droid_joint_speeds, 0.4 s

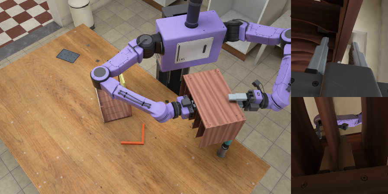R joints 83 67 93 114 12 -50 -80, 463 -69 1170, 1 100 0, -100 1 0, 6. L joints 115 41 57 91 48 -75 4, 501 21 1210, -25 -97 1, 0 1 100, 40. Torso joints 784. Base. Camera 1034 -488 2122, -57 14 -81, 24 97 0

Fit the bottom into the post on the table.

[0.00, 0.00, 0.00, 0.00, 0.00, 0.00, 0.00, 1.00, -0.01, -0.03, 0.01, 0.01, 0.00, 0.04, -0.03, 0.57, 0.000, 0.000, 0.000, 0.000]
